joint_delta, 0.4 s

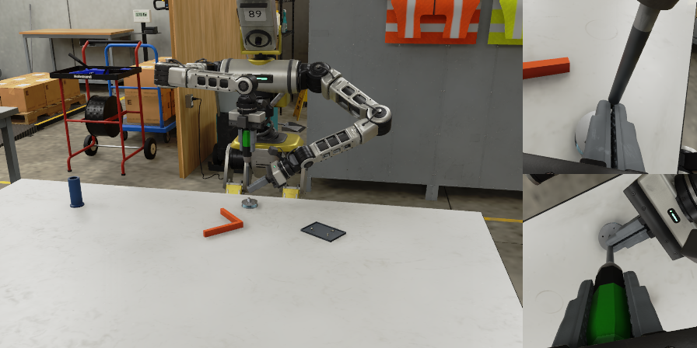R joints 98 10 -94 96 -82 87 -85, 389 27 207, 0 -1 -100, 18 98 -1, 27. L joints 54 52 -91 111 -85 15 -42, 387 38 63, 23 -83 -51, -97 -26 0, 2. Torso joints 397. Base. Camera 2005 431 697, -92 -20 -33, -21 98 -1

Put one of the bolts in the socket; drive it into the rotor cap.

R491504509501494506324473 L500500501501501500498501 B500500500
